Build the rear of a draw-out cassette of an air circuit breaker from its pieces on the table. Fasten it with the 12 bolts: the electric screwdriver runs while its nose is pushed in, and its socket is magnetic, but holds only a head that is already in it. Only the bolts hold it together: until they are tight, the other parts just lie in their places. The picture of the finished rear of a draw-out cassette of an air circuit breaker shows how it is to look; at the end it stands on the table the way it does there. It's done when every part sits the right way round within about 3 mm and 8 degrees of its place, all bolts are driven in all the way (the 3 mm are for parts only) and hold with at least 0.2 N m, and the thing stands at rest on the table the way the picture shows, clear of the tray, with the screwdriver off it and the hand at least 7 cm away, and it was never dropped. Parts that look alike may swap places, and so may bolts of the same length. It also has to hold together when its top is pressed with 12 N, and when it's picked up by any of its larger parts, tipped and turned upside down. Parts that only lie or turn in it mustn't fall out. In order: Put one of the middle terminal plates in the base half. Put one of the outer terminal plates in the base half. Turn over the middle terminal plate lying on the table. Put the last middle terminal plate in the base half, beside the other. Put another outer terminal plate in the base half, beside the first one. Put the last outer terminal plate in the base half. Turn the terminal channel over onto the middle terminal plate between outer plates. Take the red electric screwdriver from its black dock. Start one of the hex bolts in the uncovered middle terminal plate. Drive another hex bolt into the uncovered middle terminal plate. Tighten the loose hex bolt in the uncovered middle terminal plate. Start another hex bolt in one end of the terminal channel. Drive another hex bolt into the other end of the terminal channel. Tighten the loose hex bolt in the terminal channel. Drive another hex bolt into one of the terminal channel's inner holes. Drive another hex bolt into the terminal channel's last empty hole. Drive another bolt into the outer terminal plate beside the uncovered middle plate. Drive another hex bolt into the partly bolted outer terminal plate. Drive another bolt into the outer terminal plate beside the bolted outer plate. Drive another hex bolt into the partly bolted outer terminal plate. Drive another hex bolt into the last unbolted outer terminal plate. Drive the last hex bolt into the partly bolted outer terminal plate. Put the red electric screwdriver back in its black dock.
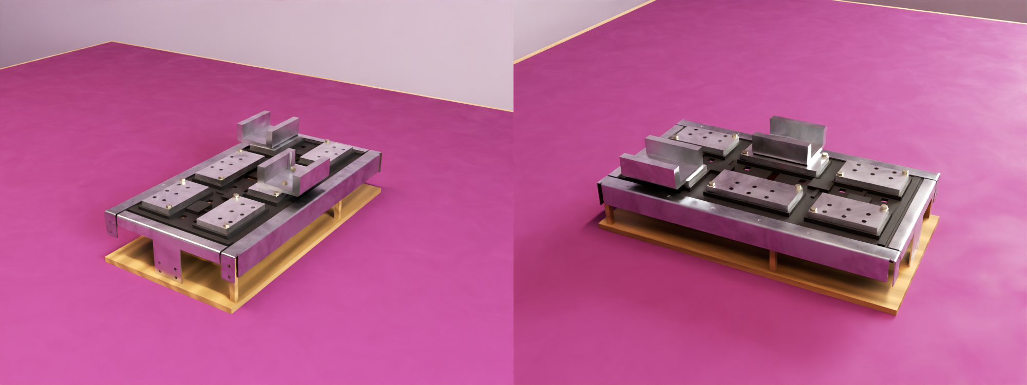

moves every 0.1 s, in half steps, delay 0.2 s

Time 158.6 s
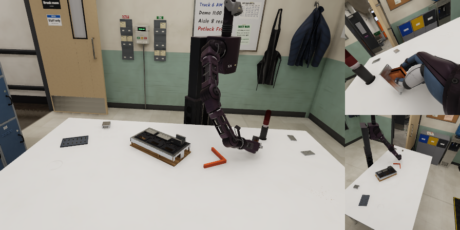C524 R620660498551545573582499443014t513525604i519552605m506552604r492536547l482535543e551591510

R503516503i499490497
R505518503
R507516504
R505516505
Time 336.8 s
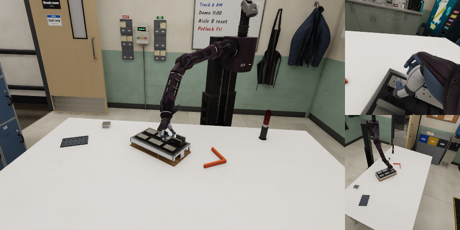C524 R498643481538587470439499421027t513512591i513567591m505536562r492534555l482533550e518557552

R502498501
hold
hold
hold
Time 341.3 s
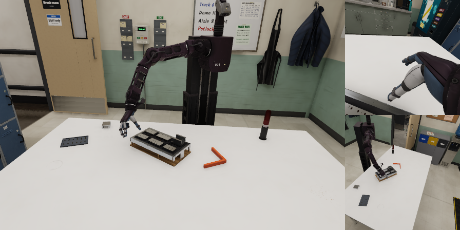C524 R444637488536587467433499425081t513489603i520589604m505589605r492534555l482533550e467552560

B474440484
B474441484
B474440483
B475440483
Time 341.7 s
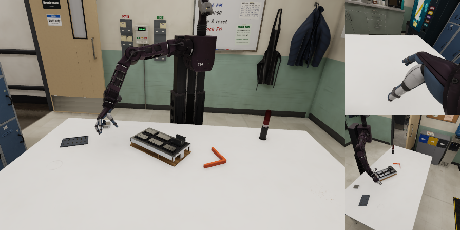C524 R411637495534587465430499429081t513489603i520589604m505589605r492534555l482533550e437552566

B475441484
B475442484
B476445485
B477446485
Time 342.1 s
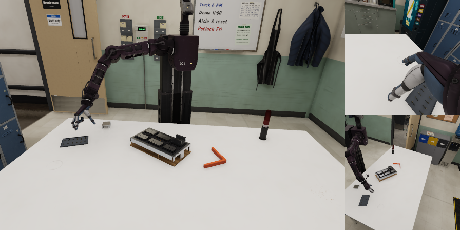C524 R377637503532587464426499432081t513489603i520589604m505589605r492534555l482533550e407551573

B478449486
B480453487
B481456488
B483460489
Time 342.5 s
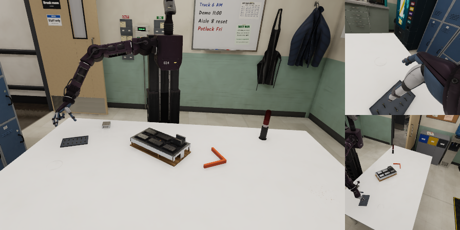C524 R347637513531587462424499436081t513489603i520589604m505589605r492534555l482533550e380551581

B485464490
B487469491
B488472492
R506498501 B490478494
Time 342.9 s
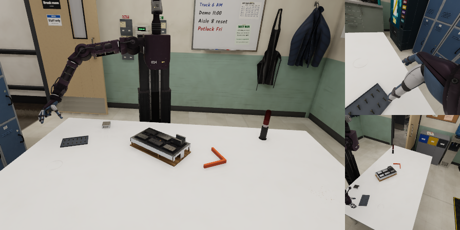C524 R325637521530587461422499438081t513489603i520589604m505589605r492534555l482533550e360551588

B493483496
B495489497
B498494498
hold
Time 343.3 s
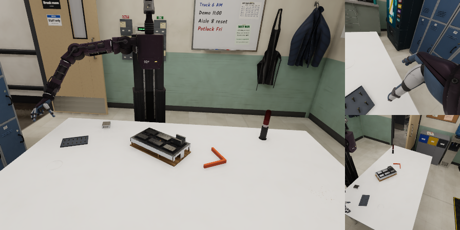C524 R312637526529587461420499440081t513489603i520589604m505589605r492534555l482533550e349551592

hold
hold
hold
hold
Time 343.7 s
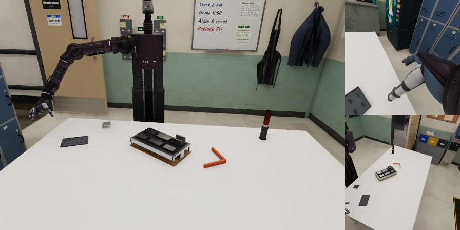C524 R311637526529587461420499440081t513489603i520589604m505589605r492534555l482533550e347551593

hold
hold
hold
hold
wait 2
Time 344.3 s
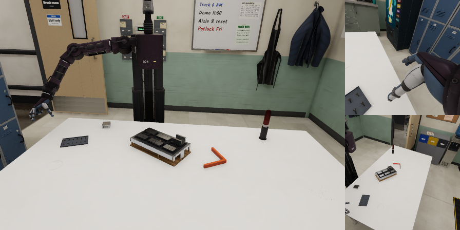C524 R311637526529587461420499440081t513489603i520589604m505589605r492534555l482533550e347551593

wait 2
R506500501t500505501i500495501m500494500
R509500502500496502500i500495501
R515502505499490504500t500507501i500496500m500495500
R520504508497484505500i500500499m500496500
R527504510497478507500t500503500i501502498
R535506510498472509500i501503498
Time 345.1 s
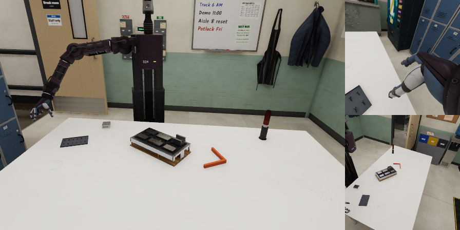C524 R312637526529588461422498437075t513495604i519580607m505584605r492534555l482533550e347551593

R540506513496468511500i501503498
R543508515496466511500i500503498
R543510517496464511500t500504500i500507498m500498500
R545510516496462511500t500509501i500504499m500495500r500500499l501500499
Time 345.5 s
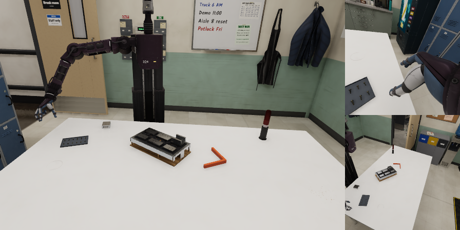C524 R318638528530589465435492424070t513498604i520579607m505581605r492534555l482533550e347551594

R544510514496462509500t500513501i500501500m500493500r500500497l501500498
R546510512496464509500t500496500i500498499m500502500r500500501l500500501
R546510514496464511500
R544510514496462511500i500501498r500500502
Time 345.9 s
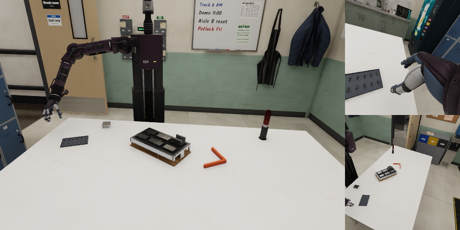C524 R326640531532590470458486411060t513506605i520581607m505576605r492534554l482533549e347552594

R543508515496462511500
R543510517496464511500
R543508517495464512500
R545508516495462512500
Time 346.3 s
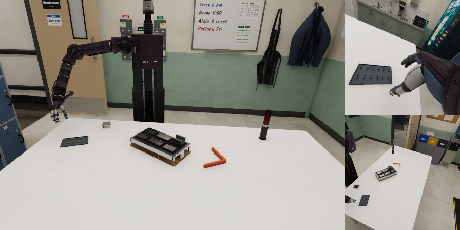C524 R335643534531592476483481403069t513498605i520580605m505581605r492534556l482533550e347552594

R546508514496462511500
R546510514496464511500
R546510514496464511500
R547512516496462511500
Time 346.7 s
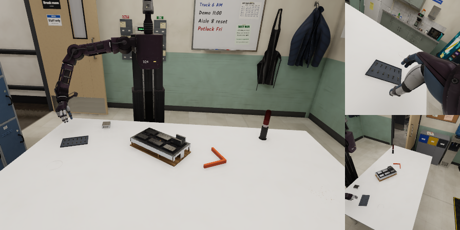C524 R343645537529594481510477403070t513498605i520581605m505581605r492534556l482533550e347553594

R544510514496462511500
R547510516496462511500
R547510516496464511500
R549510517496464511500
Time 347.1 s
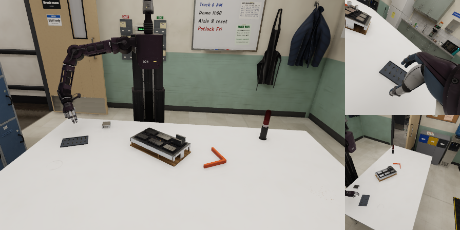C524 R352647540526596486537476410070t513498605i520581605m505581605r492534556l482533550e347553593

R549510517496464511500
R547508516496462511500
R544508514496462511500
R544508512496464511500
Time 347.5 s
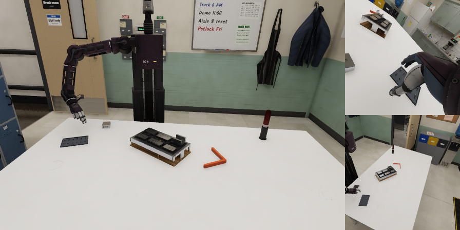C524 R362649544521597489560478423070t513498605i520581605m505581605r492534556l482533550e347554593

R546508512496464511500
R548506513496464511500
R547506516496462511500
R545510516497462513500
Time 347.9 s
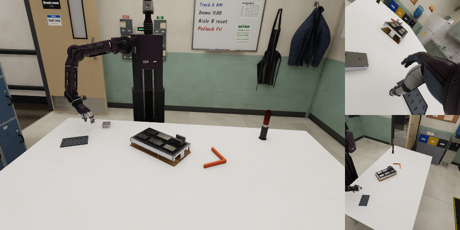C524 R371651547516598491580482442070t513498605i520581605m505581605r492534556l482533550e348554592

R543514515497464513500
R544514514496464511500
R546512514496464511500
R544512514496464511500
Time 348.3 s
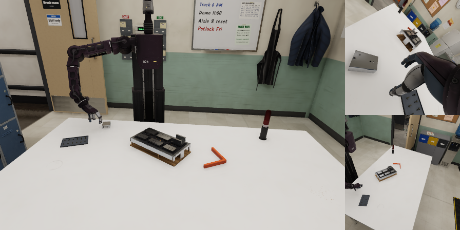C524 R380654550509599492593488465070t513498605i520581605m505581605r492534556l482533550e348555590

R542510513496468509500
R534506513498474509500
R528504512497478507500
R518502508499484504500
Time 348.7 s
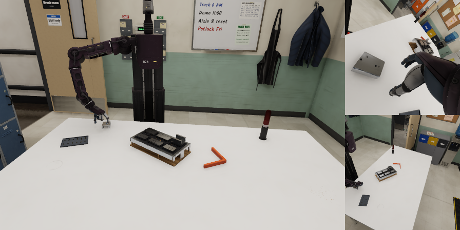C524 R389656553504599490599495490070t513498605i520581605m505581605r492534556l482533550e350557587

R514500505499490502500e504498489
hold
hold
hold
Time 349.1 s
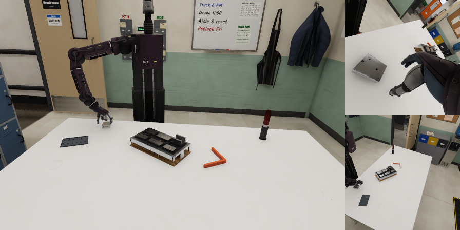C524 R392657555502599489600498502070t513498605i520581605m505581605r492534556l482533550e350557585

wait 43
R502500501502500501500
R501500504506498501500
R501500504511498502500
R499500506515496503500
